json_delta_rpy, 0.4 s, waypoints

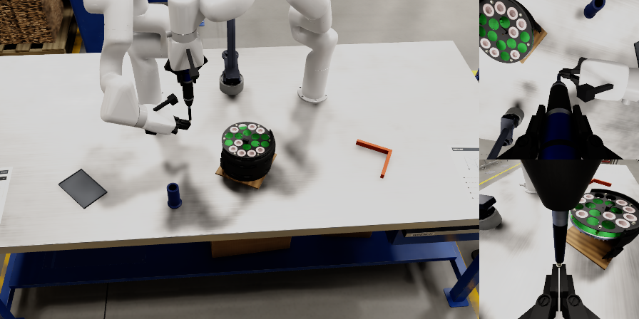R 356 -193 149, -22 83 -51, 97 26 0, 2. L 351 -165 353, 0 -1 -100, 26 -97 1, 34. Camera 1558 -116 1337, -65 7 -75, 8 100 2

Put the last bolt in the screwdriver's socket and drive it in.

{"right": {"position": {"x": -0.8, "y": 1.8, "z": -0.3}, "rotation": {"roll": 0.1, "pitch": 0.0, "yaw": 0.0}, "grip": 0.00}, "left": {"position": {"x": -1.0, "y": 0.1, "z": 1.0}, "grip": 0.00}}
